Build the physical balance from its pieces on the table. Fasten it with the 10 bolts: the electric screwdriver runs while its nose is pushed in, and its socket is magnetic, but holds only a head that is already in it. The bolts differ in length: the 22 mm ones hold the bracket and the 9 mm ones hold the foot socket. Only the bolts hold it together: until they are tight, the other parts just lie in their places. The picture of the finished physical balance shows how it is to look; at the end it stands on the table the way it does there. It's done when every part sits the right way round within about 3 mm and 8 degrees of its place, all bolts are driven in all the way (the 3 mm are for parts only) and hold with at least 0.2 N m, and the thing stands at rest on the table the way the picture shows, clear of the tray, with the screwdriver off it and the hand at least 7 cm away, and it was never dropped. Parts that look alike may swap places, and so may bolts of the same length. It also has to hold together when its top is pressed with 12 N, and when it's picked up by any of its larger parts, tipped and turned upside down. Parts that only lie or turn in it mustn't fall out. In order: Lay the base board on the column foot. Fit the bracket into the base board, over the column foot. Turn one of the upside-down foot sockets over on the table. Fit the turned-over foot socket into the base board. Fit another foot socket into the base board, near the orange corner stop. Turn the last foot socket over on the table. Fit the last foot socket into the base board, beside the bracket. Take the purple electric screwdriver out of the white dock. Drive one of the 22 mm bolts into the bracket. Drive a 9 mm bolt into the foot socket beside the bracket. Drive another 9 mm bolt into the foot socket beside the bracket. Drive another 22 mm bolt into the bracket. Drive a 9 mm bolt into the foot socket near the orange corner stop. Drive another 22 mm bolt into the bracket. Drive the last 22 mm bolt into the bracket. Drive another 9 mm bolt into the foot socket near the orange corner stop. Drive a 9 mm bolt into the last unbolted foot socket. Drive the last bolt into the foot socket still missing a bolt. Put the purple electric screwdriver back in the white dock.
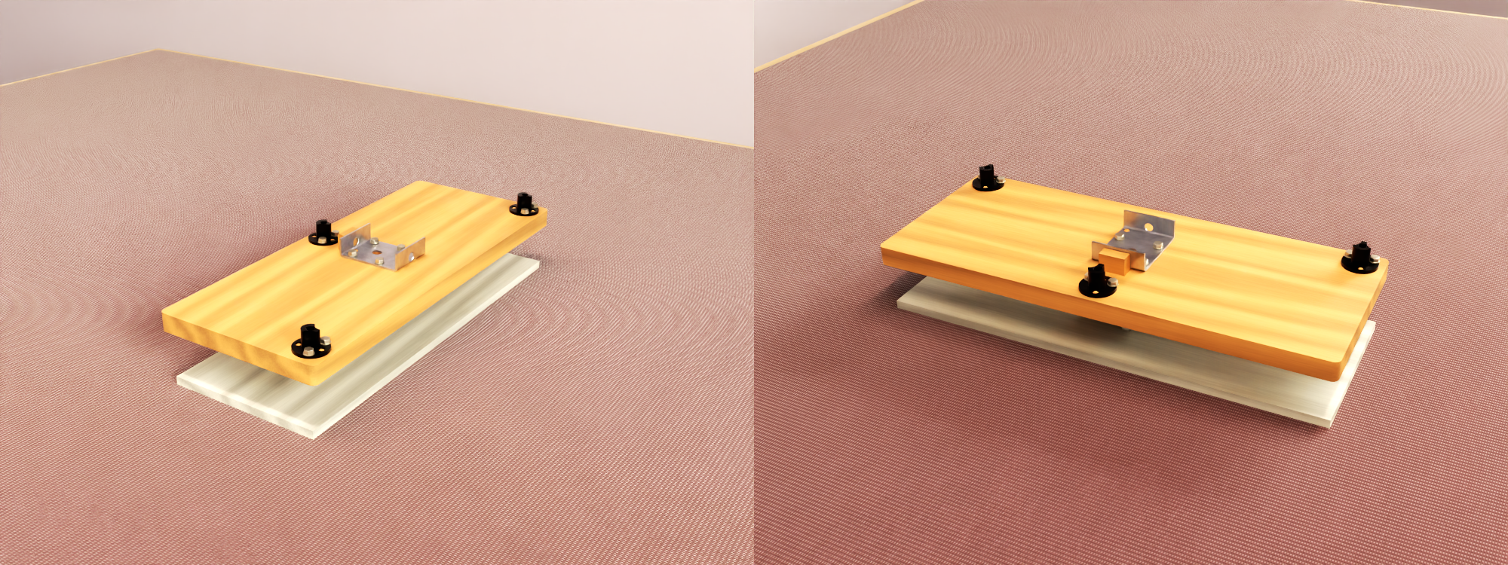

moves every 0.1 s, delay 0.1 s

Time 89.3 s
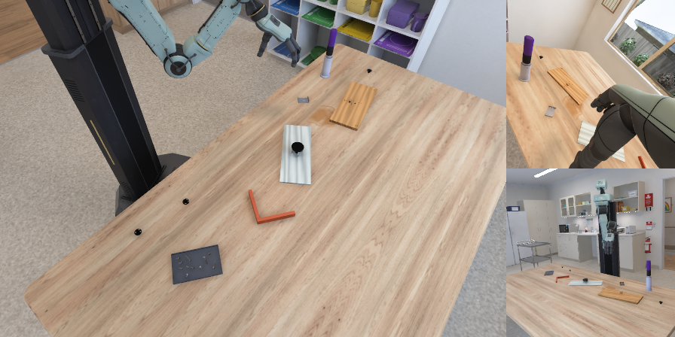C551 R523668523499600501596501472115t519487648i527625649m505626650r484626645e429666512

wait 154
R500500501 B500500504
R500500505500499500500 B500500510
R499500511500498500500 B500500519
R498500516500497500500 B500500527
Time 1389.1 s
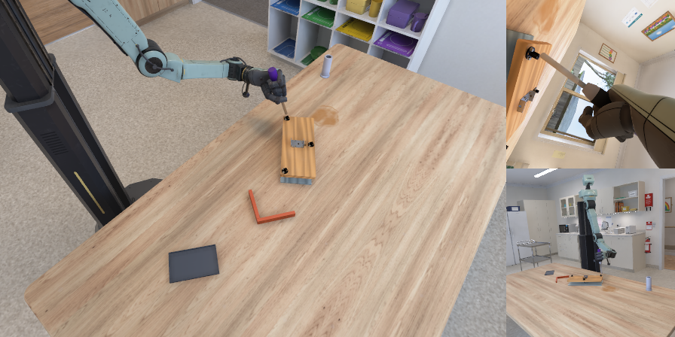C551 R523683477524504403594473522000t544576623i527549577m507548577r487545571e413648487

hold
hold
hold
hold
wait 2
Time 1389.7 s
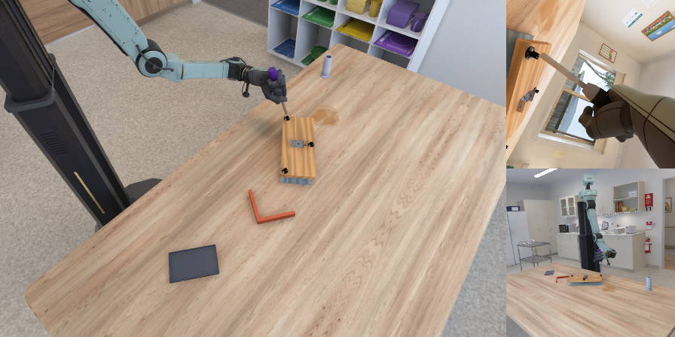C551 R523683477524504403594473522000t544576623i527549577m508548577r487545571e413648487

hold
hold
Rm501508495
hold
hold
hold
hold
hold
Rm499508495
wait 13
Rm500508496
hold
hold
hold
hold
hold
hold
Rm500508495
Ri501508494
hold
hold
Rr499502497
Ri501507493
hold
hold
Rr500502497
hold
hold
hold
hold
Rr500502497
hold
hold
hold
hold
hold
hold
hold
hold
hold
hold
Ri501507492
hold
hold
hold
hold
Ri500507493
hold
hold
hold
hold
hold
hold
Rr501502497
Ri501507493
hold
hold
hold
Rr499502497
hold
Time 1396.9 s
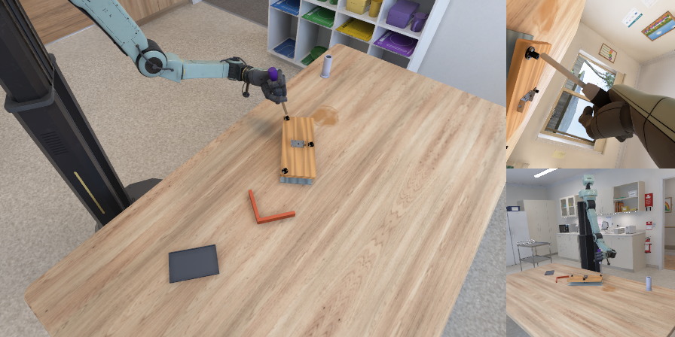C551 R523683477524504403594473522000t544576623i527549578m507548577r487545571e413648487

hold
hold
hold
Rr500502498
hold
Rm500508494
hold
hold
hold
hold
hold
Rm499508495
hold
hold
Rm500508495
Rr500502497
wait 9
Rr499502497
hold
hold
hold
Rm501508496r500502497
R500496500
R500480500
R500463500
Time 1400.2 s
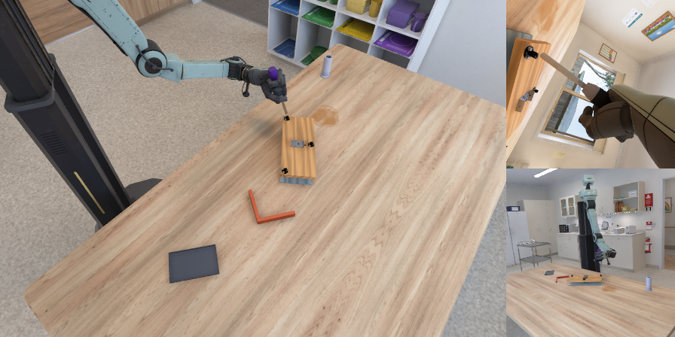C551 R524679477524504403594473522000t544576623i527549578m508548577r486545571e411649486

R500454501
R500456501r500502497
R500472501m499508495
hold
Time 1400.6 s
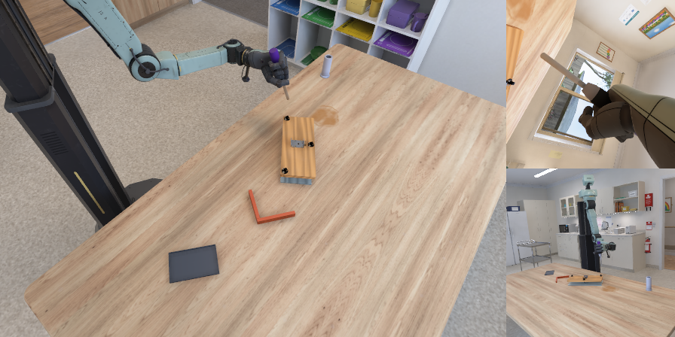C551 R524662477524505403594473522000t544576623i527549578m507548577r487545571e407650483

hold
hold
hold
B500500502
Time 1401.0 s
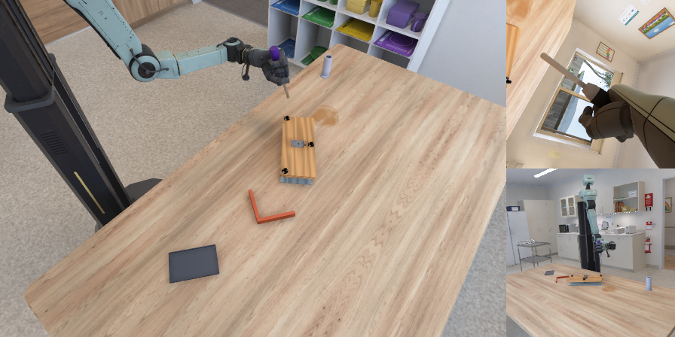C551 R524663477524504403594473522000t544576623i527549578m507548577r487545571e407650483

R499499504 B500500510
R498499514500498500500 B500500524
R496499525500495500500 B500500537
R494499530501495500500 B500500547
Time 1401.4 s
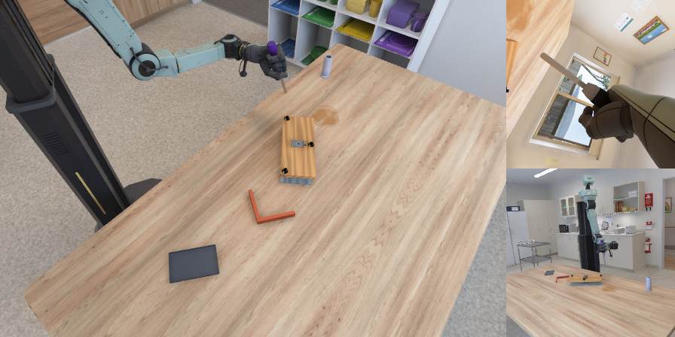C551 R522662493534504406591473531000t544576623i527549578m507548577r487545571e405650487

R493499527501495500500 B500500553
R494500519501496500500m500508495 B500500554
R496500508 B500500550
R500499498 B500500543
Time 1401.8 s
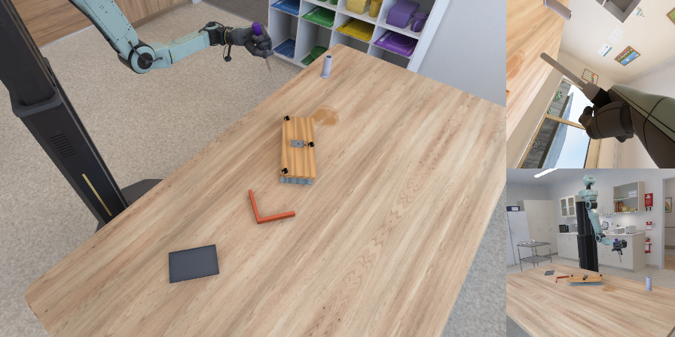C551 R511662527553504415582473550000t544576623i527549577m507548577r487545571e399650496

R505499489501502500500 B500500532
R509500480501504500500 B500500517
R513499474501505500500i501508493 B502500505
R513500473500505501500 B509500499
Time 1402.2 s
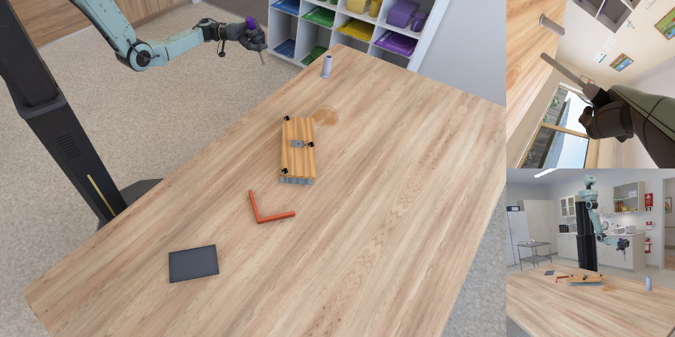C551 R510662529554504416582472551000t544576623i527549577m507548577r487545571e398650497

R510500480500504501500 B518500498
R507501490 B528500498
R504501498501501500500r501502498 B537500498
B545500498
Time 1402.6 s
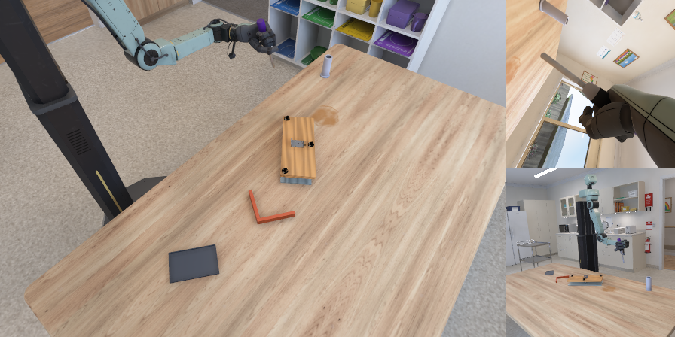C551 R522662529551504414584473548000t544576623i527549578m507548577r487545571e408650502

R501500500 B550500498
B555500498
B558500499
R501499501r499502497 B559500499
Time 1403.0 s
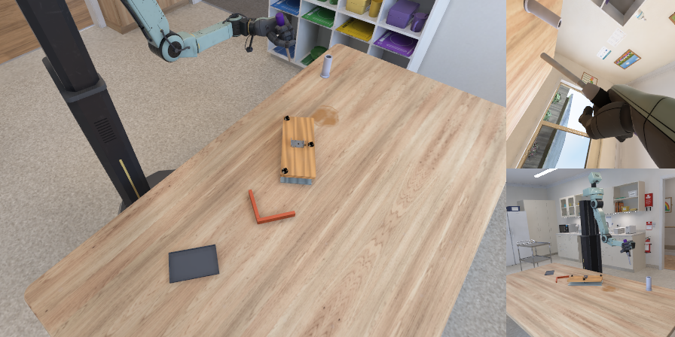C551 R541662543550504414584473547000t544576623i527549578m507548577r487545571e427650516

R501500502 B559500499
B557500499
R499499500 B553500500
R498498500 B548500500
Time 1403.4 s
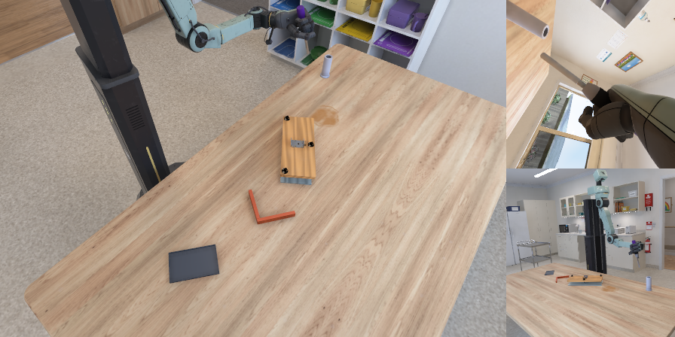C551 R562663558550504413584473547000t544576623i527549578m507548577r487545571e448650531

B541500499
B533500499
B525500500
B515500500
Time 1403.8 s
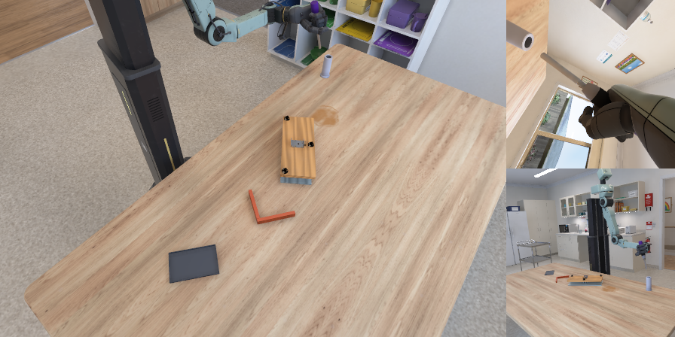C551 R574663567550504413584473547000t544576623i527549578m507548577r487545571e460650541

hold
hold
R497498499
R499499501
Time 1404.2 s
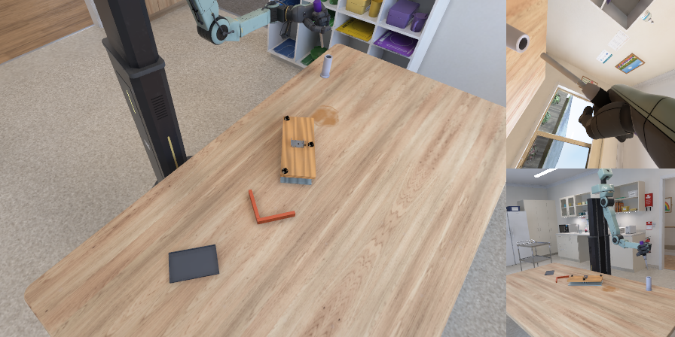C551 R575662567549504413584473547000t544576623i527549578m507548577r487545571e461650541

hold
hold
hold
R499499499
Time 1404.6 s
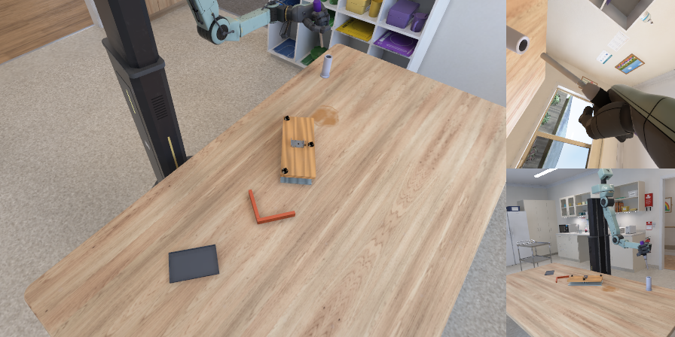C551 R575662568550504413584473547000t544576623i527549578m507548577r487545571e461650541

Ri500507493
R500500499
R500500500
hold
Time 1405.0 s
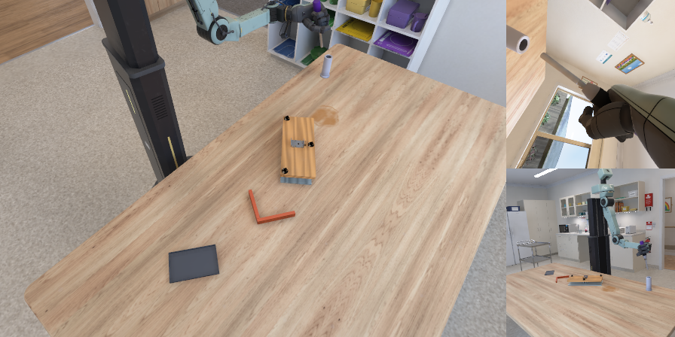C551 R575663568550504413584473547000t544576623i527549578m507548577r487545571e461650541

hold
hold
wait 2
Ri501507493
R500499500
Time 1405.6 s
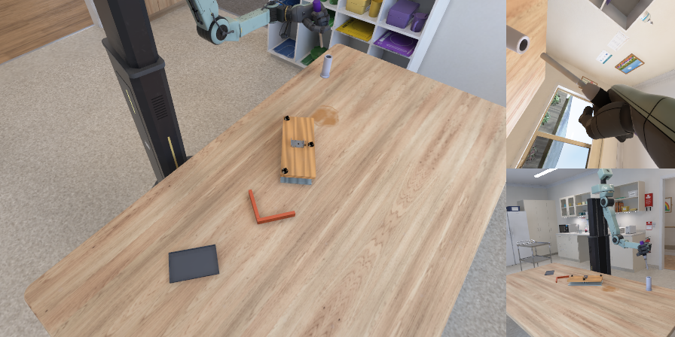C551 R575662568550504413584473547000t544576623i527549578m507548577r487545571e461650541

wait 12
R501499501i501507493
R505499505499496503500
R510498510496491505500
R514498512495489507500
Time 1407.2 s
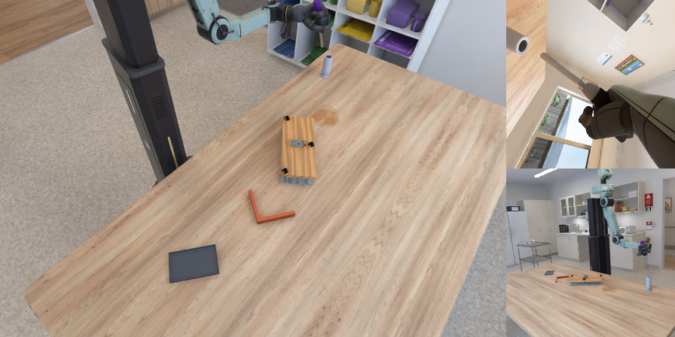C551 R577662570553504415583476551000t544576623i527549578m507548577r487545571e461650541

R516497514495488507500
R516498516495487507500r500501497
R516499517495487508500
R516499518495487508500
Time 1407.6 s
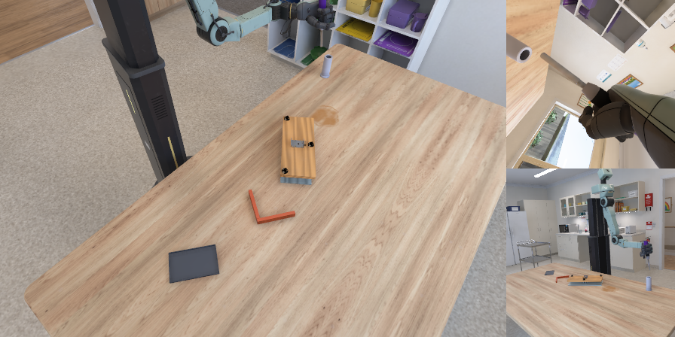C551 R584662577567503426574490566000t544576623i527549578m507548577r487545571e461650539

R515499518496487507500
R513500517496489506500
R511500515497490506500
R506500509498494504500
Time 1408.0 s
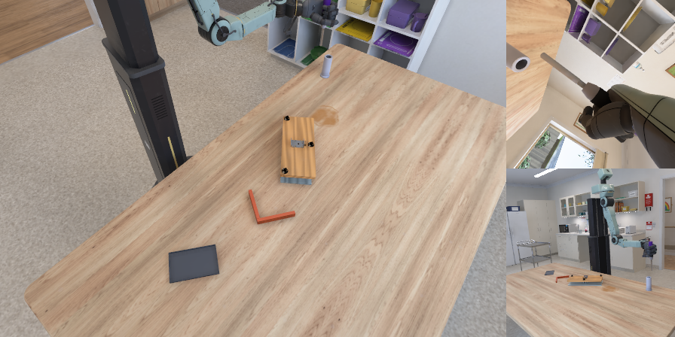C551 R591662585578504438562503578000t544576623i527549578m507548577r487545570e464650540

R501499503r500502498
hold
hold
R500500500501499501500
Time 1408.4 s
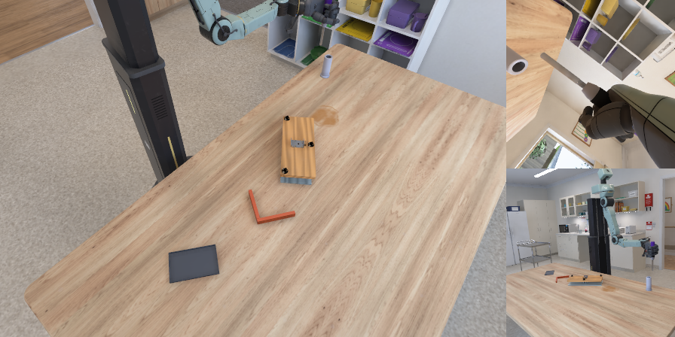C551 R592662587580505440559505580000t544576623i527549578m507548577r487545571e464650540

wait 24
Rr499502497
hold
hold
Rr500502497
hold
hold
hold
hold
Rr500502497
hold
hold
R500499499
R506503493
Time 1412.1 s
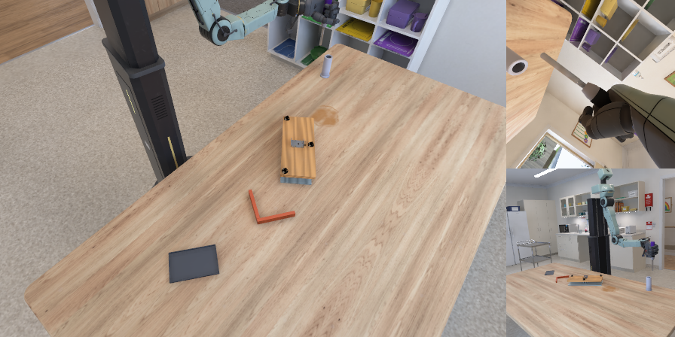C551 R592662587581505441559505581000t544576623i527549578m507548577r487545571e464650540

R513509486
R517511482
R517511482500501501500
R514513485
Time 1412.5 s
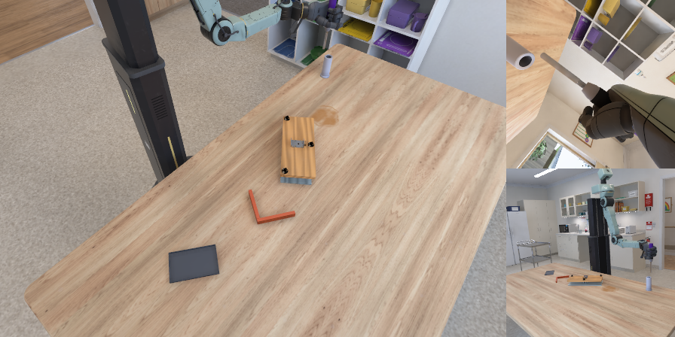C551 R598666581580505441559505580000t544576623i527549578m507548577r487545571e466649539

R510517489
R505523495
R502528499
R500531500
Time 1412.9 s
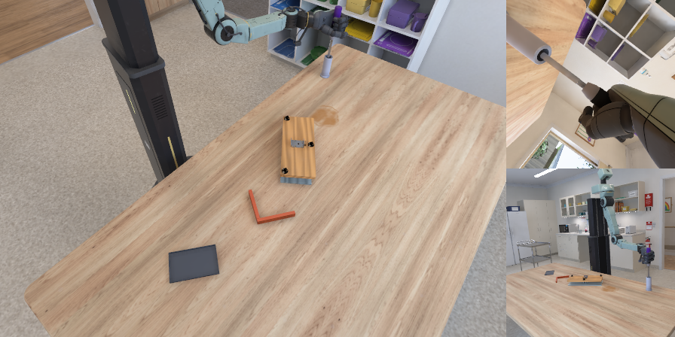C551 R602675577580505440560505580000t544576623i527549578m507548577r487545571e469648539

R500530500
R500520500
hold
Ri500507492
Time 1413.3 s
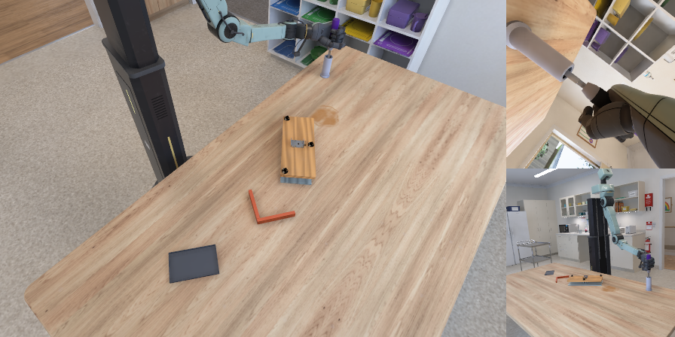C551 R602686577580505440560505580000t544576623i527549578m507548577r487545571e472647541

R500499500
hold
hold
hold
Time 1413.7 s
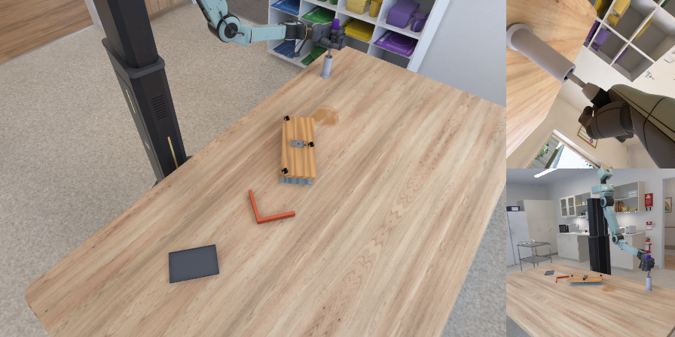C551 R602686577580505440560505580000t544576623i527549577m507548577r487545571e472647541

Ri501507493m501508496
hold
hold
Rm500508495
hold
Rr500502498
hold
Rm499508495
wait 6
R499500499
R498500499
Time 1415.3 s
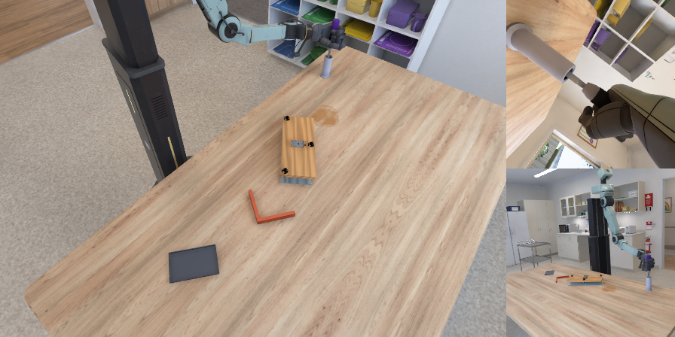C551 R602686577580505440560505580000t544576623i527549577m507548577r487545571e472647541

hold
R499499500
hold
Rm500508495
Rr500501497
hold
R500501500
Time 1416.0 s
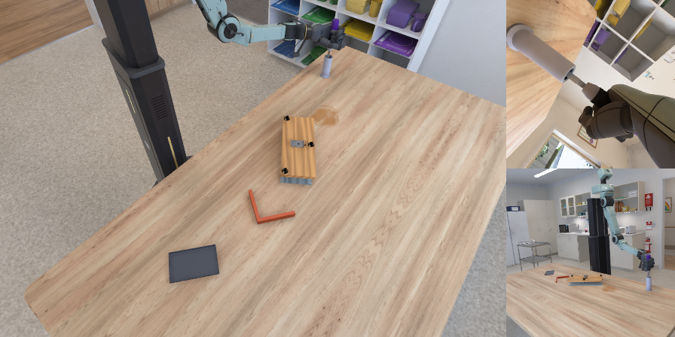C551 R601686577580505440560505580000t544576623i527549577m507548577r487545571e471648541

R500503500e500503500
R500505500e500507499
R500507500e499509499
R500508500e500509500
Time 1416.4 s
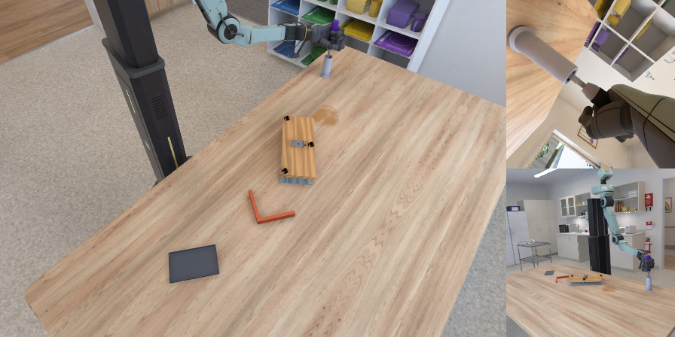C551 R601688577580505440560505580000t544576623i527549577m507548577r487545571e471650541

R500509500e500510500
R500510500e500511500
R500510500e500512499
R500510500e500511499
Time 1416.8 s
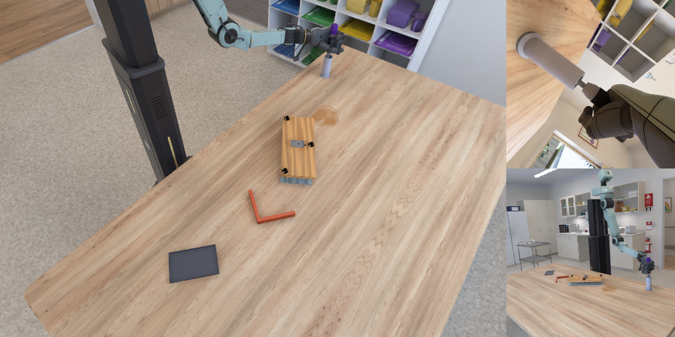C551 R601692577580505440560505580000t544576623i527549577m507548577r487545571e471655541

R500509500r500502498e500510499
R500507500
R500505500e500506499
R499504499
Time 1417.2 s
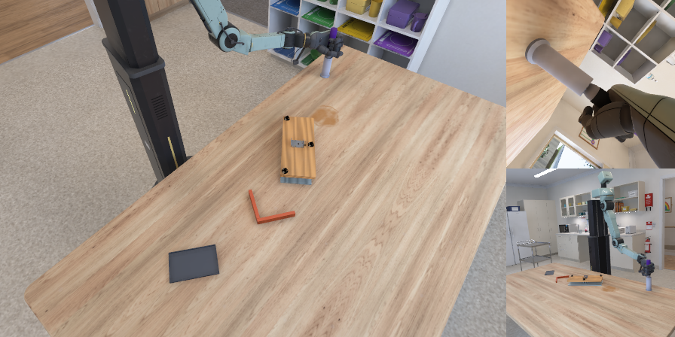C551 R602696577580505440560505580000t544576623i527549577m507548577r487545571e471658541

R499502499
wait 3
Rr500502497
hold
R499501499499499500500t499501500i500499502m500500501r499500500
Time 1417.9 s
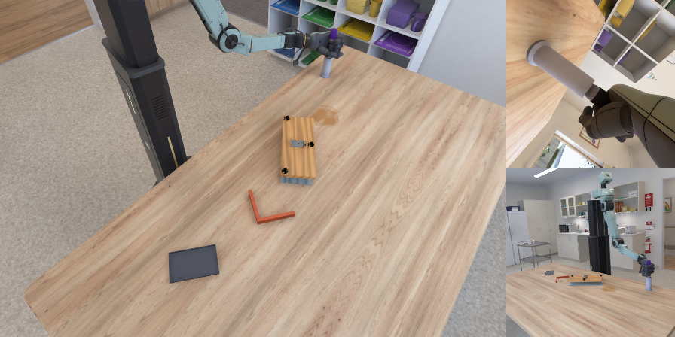C551 R602696577579506440560505580000t544576623i527549578m507548577r487545571e471658541

Rt498490510i500494525m500498510r500498504
Rt496460525i501510557m500510543r500498527
Rt483434525i502552569m499544565r498529565
Rt477430512i504577548m496568557r494569568
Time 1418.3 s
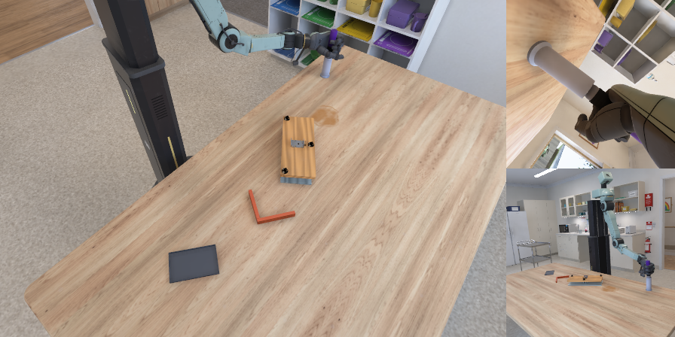C551 R601696577580505440560505580001t539538648i528559636m507557622r486543604e471658541

R500501500t485454501i500559515m496561529r497581542
Rt490474496i498528499m502539506
Ri498508498m501518499
Ri499506498r501507499
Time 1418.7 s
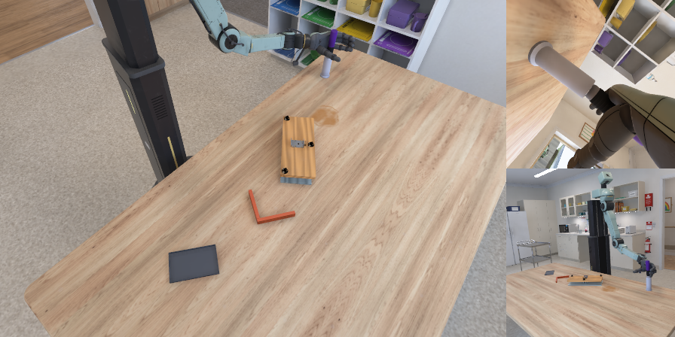C551 R601697577580505440560505580113t521489648i528620651m505622650r483623646e471658541

hold
R491500506m500501500
R481500513
R476500518
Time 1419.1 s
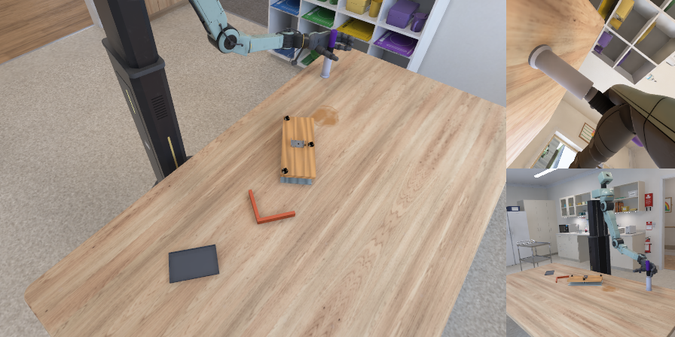C551 R597697579580505440560506580115t520487648i527622650m505626650r484626646e469659541

R476499519
R477500518
R478500517
R478500517
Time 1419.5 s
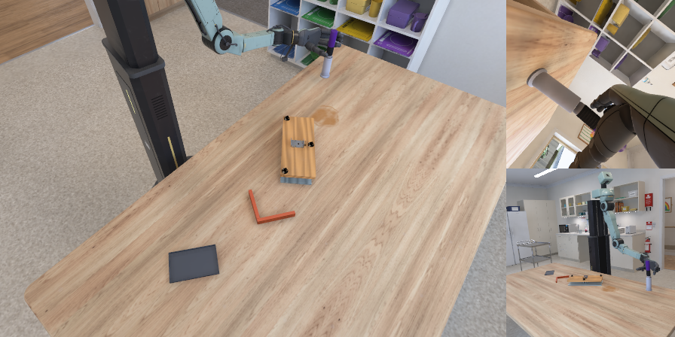C551 R587697587580505440559506580115t520487648i527622650m505626650r484626646e464660541

R477500517
R476500518
R477501517
R485501511
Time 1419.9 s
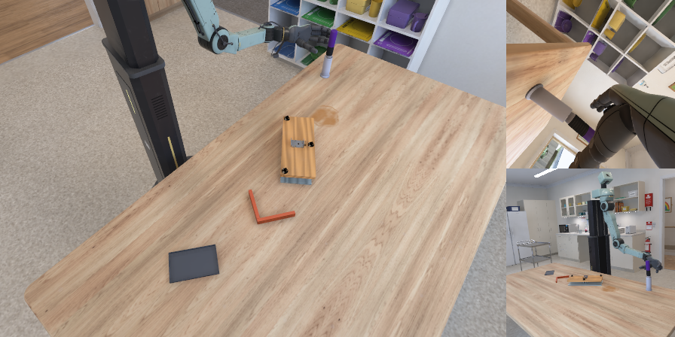C551 R576697595580505440559506580115t520487648i527622650m505626650r484626646e460661543

R495500504
hold
R500500500
hold
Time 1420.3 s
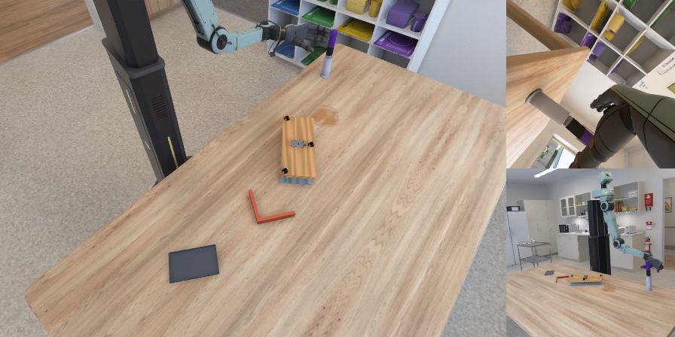C551 R575697596580505440560506580115t520487648i527622650m505626650r484626646e460661543

hold
hold
hold
hold
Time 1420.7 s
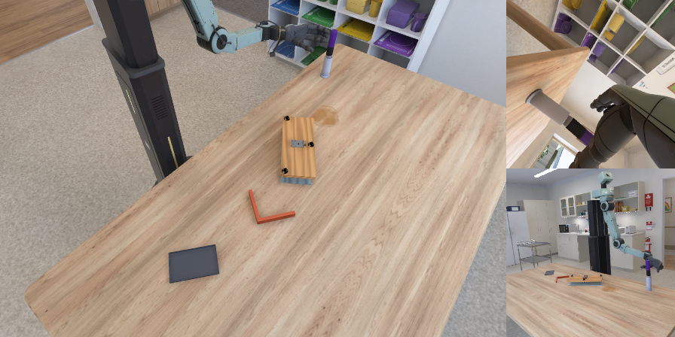C551 R575697596580505440560506580115t520487648i527622650m505626650r484626646e459661543

hold
hold
hold
hold
